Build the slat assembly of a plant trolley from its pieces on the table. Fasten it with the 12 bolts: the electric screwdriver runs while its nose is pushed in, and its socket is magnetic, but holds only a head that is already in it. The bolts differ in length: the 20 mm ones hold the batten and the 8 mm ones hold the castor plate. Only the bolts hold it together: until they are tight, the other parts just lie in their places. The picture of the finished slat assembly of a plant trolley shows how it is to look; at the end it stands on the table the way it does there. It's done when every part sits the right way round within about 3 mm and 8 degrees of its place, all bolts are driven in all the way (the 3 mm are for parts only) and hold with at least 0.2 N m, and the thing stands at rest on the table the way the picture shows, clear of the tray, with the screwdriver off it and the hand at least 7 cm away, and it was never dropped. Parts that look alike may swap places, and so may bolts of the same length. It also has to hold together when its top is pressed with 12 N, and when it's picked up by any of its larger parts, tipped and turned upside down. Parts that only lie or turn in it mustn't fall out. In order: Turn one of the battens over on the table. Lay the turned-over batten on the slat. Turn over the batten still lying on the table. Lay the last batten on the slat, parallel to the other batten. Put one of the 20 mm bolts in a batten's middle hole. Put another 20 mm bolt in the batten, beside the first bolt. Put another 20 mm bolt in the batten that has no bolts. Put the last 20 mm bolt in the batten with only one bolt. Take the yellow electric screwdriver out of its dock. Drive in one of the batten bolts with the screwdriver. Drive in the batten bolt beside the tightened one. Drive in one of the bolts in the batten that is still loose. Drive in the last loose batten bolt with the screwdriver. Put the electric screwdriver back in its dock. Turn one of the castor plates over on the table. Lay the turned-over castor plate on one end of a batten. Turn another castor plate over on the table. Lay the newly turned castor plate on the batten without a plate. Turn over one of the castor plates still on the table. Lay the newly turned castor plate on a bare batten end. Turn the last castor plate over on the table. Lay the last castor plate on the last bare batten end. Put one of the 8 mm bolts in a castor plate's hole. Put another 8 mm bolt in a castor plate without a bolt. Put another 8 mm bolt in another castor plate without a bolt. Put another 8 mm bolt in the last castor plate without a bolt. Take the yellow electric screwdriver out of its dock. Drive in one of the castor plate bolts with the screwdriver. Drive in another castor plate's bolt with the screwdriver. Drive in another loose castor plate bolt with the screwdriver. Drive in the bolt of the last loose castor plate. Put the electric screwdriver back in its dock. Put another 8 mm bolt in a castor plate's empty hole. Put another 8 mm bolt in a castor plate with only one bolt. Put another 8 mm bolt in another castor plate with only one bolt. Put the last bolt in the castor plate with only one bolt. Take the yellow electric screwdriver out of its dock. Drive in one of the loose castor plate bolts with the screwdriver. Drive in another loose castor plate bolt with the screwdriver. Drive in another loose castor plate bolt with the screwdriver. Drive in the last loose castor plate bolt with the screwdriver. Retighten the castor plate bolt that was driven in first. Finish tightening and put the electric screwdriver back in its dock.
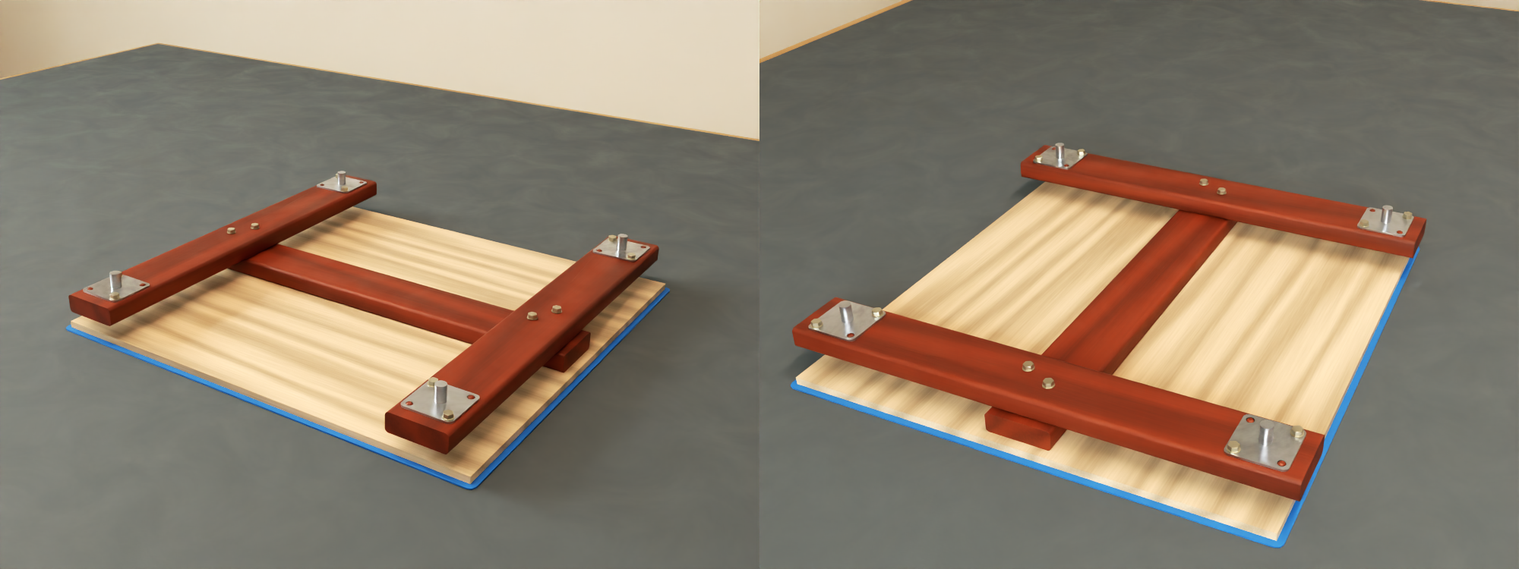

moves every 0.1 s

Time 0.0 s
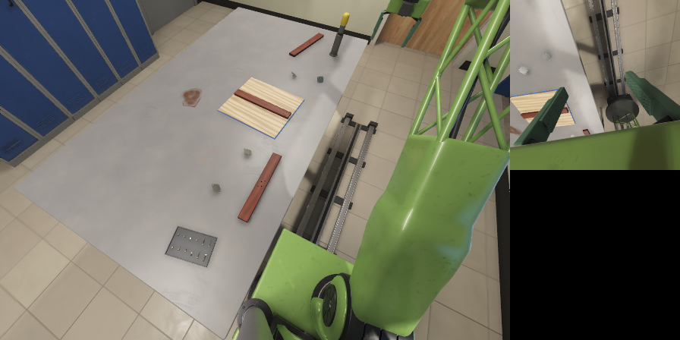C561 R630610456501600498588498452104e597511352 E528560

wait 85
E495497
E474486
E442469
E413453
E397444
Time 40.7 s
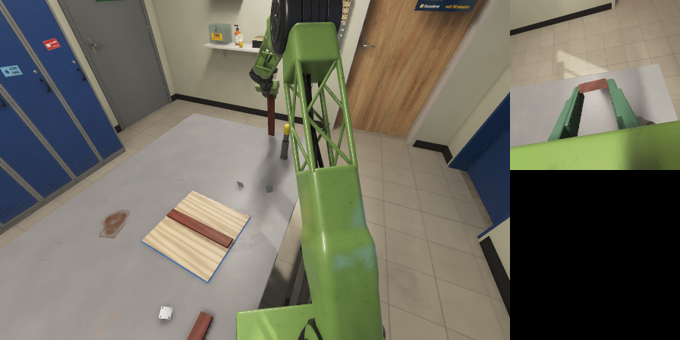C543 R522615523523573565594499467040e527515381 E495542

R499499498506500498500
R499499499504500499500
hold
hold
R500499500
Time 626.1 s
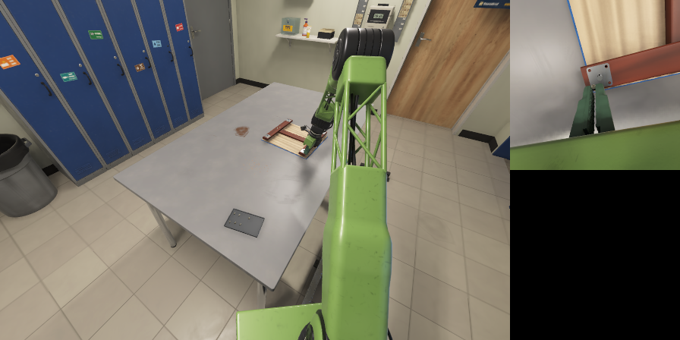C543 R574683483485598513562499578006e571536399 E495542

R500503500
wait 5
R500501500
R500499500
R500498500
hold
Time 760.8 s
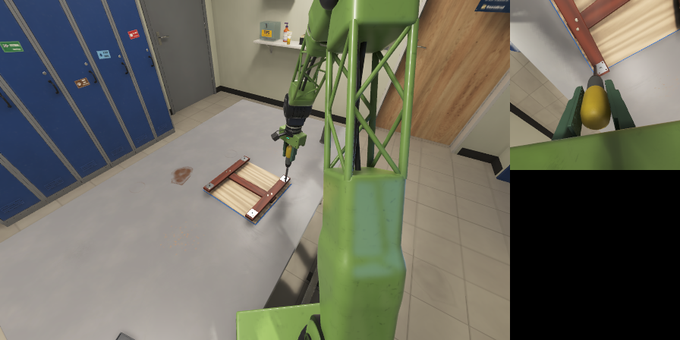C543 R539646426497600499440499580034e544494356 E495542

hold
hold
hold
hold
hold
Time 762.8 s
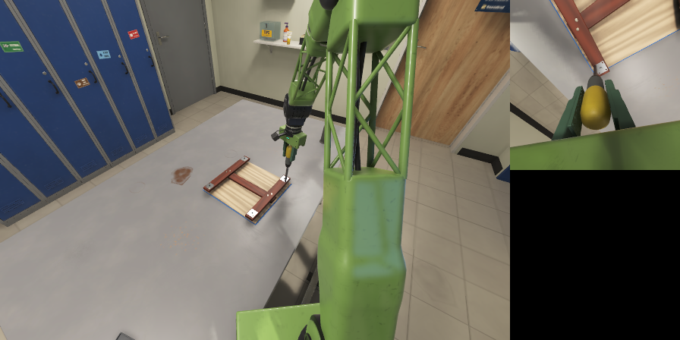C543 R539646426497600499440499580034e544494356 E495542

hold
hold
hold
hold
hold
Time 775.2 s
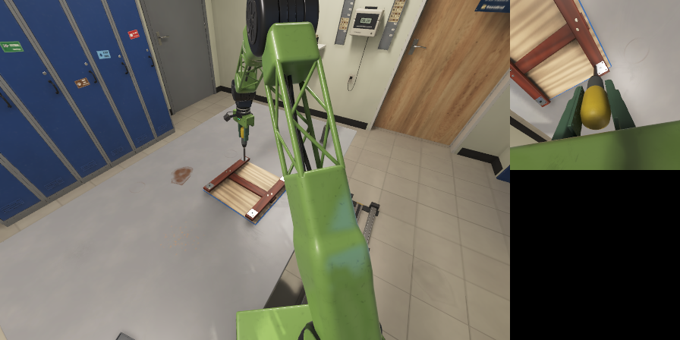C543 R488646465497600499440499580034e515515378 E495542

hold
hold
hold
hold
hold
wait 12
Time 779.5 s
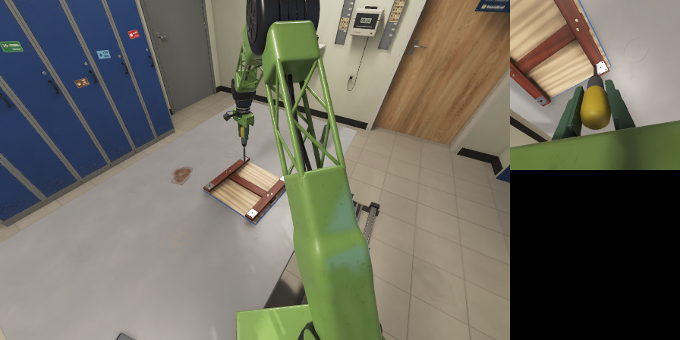C543 R488645465497600499440499580034e515515378 E495542

R501489496
R502482491
R504482478
R506486464
R508488454
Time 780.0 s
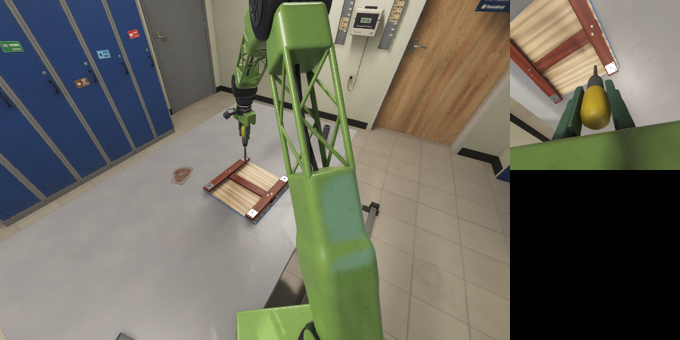C543 R490638453497600499440498580034e517507369 E495542

R508491450
R508493449
R509494449
R509496449
R508498449
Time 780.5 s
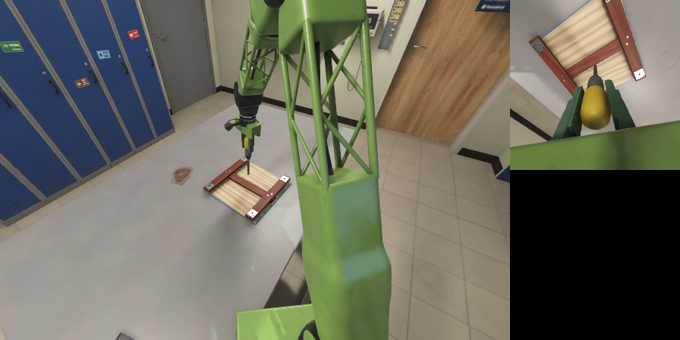C543 R494635427497600500440498580034e520493350 E495542

R508499449
R508501449
R508503449
R509503449
R509504450
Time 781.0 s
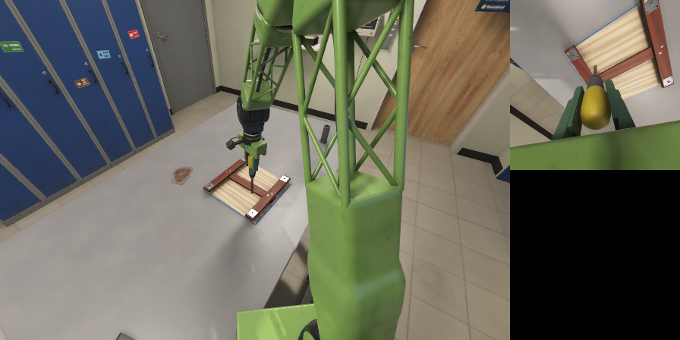C543 R499637396497600500440498580034e523483333 E495542

R507507450
R506508453
R507508457
R506507466
R504505477
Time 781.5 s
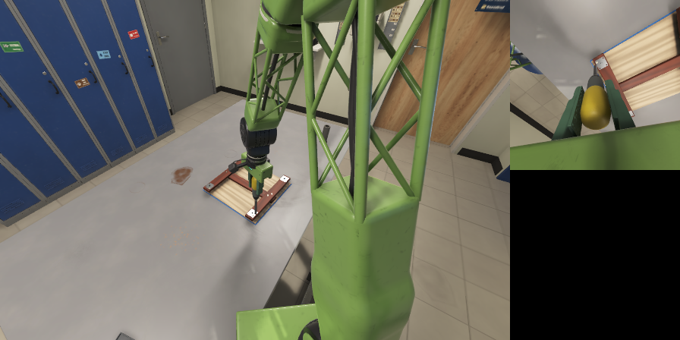C543 R503641373497600499440499580034e525479323 E495542

R501502488
R500500496
hold
hold
hold
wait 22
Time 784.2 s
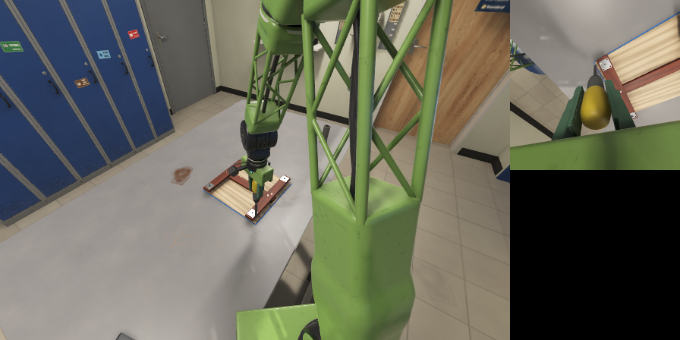C543 R503642371497600499440499580034e525478322 E495542

R500497500500503500500
R499493500500507500500
R498491499500514500500
R497491499500522500500
R497493500500526500500
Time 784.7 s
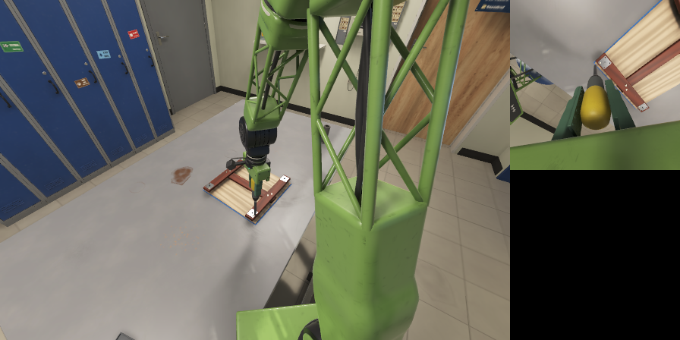C543 R502638371497600500463499593034e526477318 E495542

R497495500500528500500
R497498500500528501500
R497500499500528501500
R498502499500528500500
R497504499500527500500
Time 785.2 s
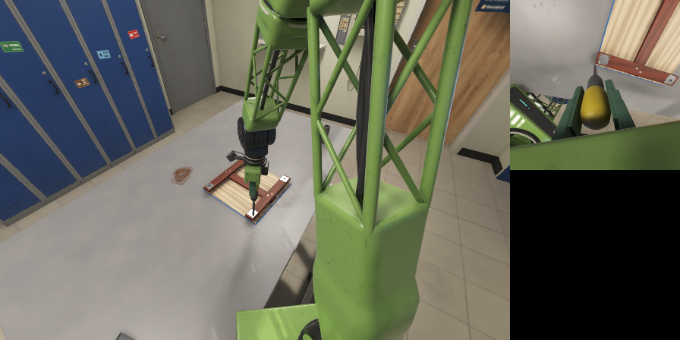C543 R500638371497600502512499599034e525477317 E495542

R497505499500523500500
R498505500500517500500
R499503500500510500500
hold
hold
hold
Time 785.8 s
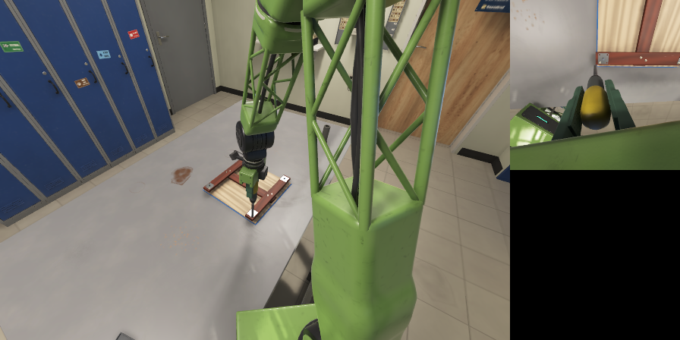C543 R499640370497600502539499592034e524477319 E495542

hold
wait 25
R501497502499501501500
R503492504497501502500
R506491508494500503500
R510495512491500505500
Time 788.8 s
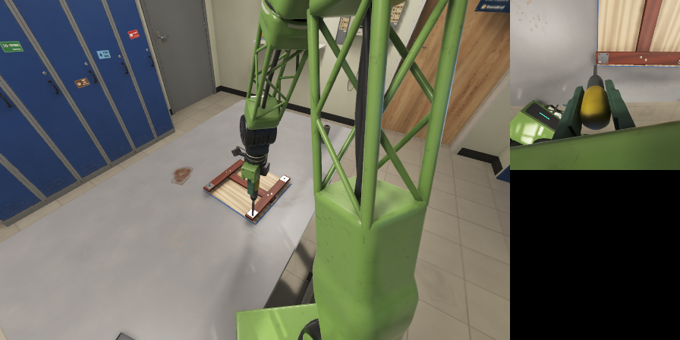C543 R500638372495600499539503592034e526477319 E495542

R509501514492500506500
R506505510494500505500
R503505505
R502503502499500501500
hold
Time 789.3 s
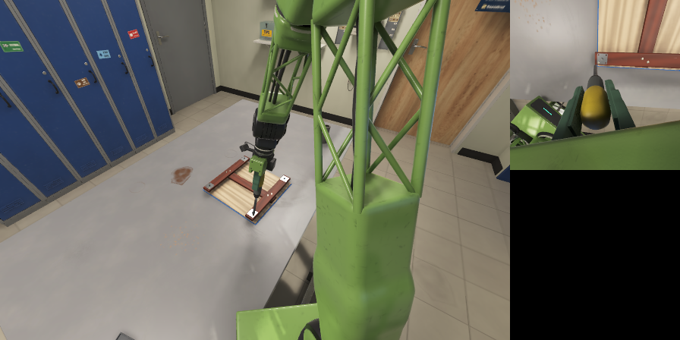C543 R504640377487598488538516591034e529480328 E495542

hold
hold
hold
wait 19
R499500503500500499500
R498502508499500498500
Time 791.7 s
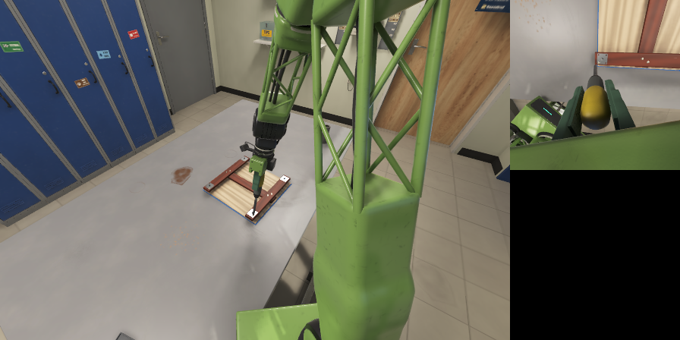C543 R503640377488599488538516591034e529480328 E495542

R497505509
R498505507499500499500
R500505503
R500505501
R500503500
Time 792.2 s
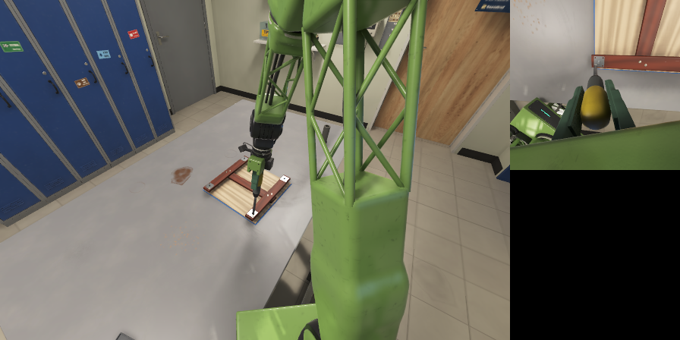C543 R503643380490599486538517591034e527483333 E495542

hold
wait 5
R500500500
R500501499
R500501499
R500501500
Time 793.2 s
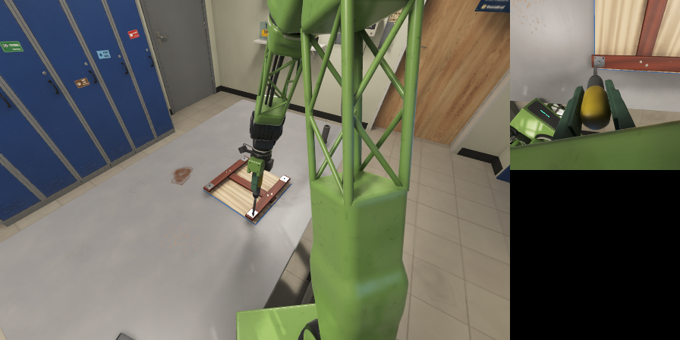C543 R502644380490599486538517591034e527483334 E495542

R500501500
R500501500
R500501499
R500501500
R500502500
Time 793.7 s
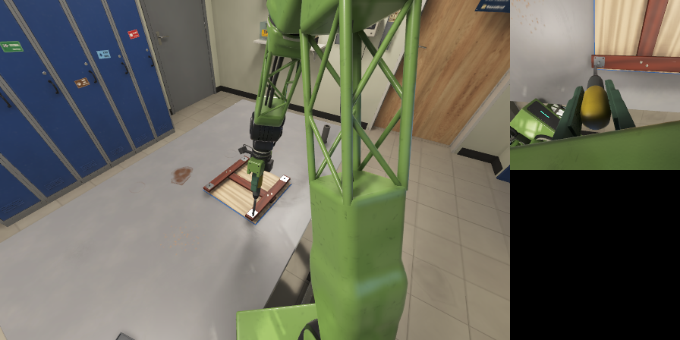C543 R502644380490599487538516591034e526483334 E495542

hold
hold
R500502499
hold
hold
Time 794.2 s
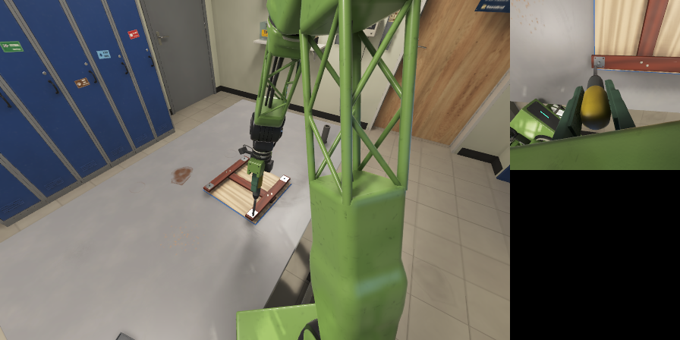C543 R502645380489599487538516591034e526483335 E495542

hold
hold
hold
R499502500500499499500
R499501499501499499500
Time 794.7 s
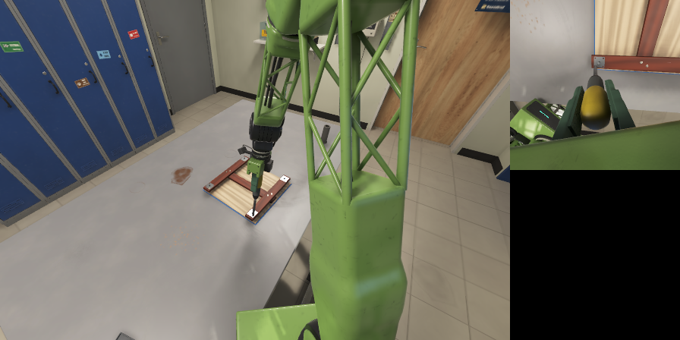C543 R502645380490599487538516591034e526483335 E495542

R499500497502500499500
R498499496503500498500
R498499496503500498500
R498500496502500498500
R498500497502500498500
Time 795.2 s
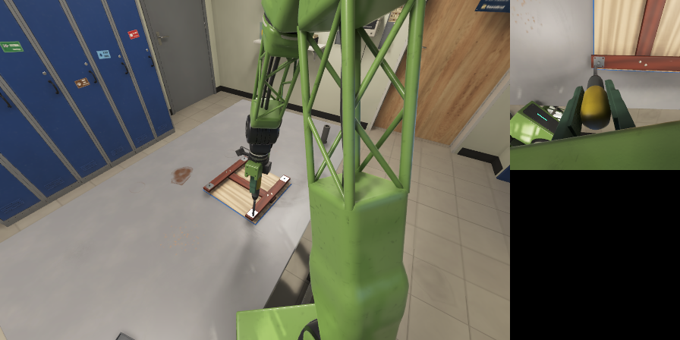C543 R501644378493599492538510592034e525482331 E495542

R498500497502500498500
R498499496503500499500
R498499496503500499500
R498499497503500498500
R499499497503500498500
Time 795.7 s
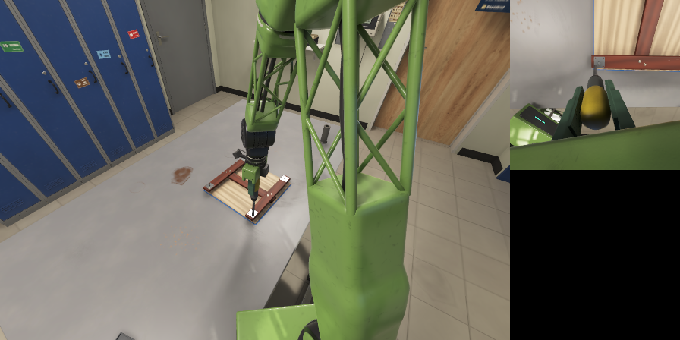C543 R500644376496600497539504592034e523481328 E495542

R499499496503500498500
R499499496503500498500
R498499497503500498500
R499499498
hold
